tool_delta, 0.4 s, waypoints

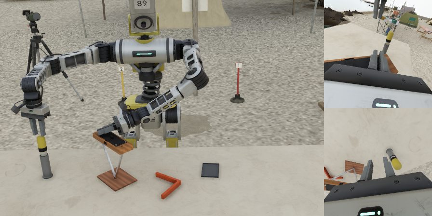R -538 650 1388, 0 100 0, -93 0 38, 30. L -304 701 1480, -94 22 -27, -28 2 96, 6. Base. Camera 922, -2 38 93, 100 4 0

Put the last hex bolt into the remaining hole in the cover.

R501500500 L499502499500499500497 B500500500
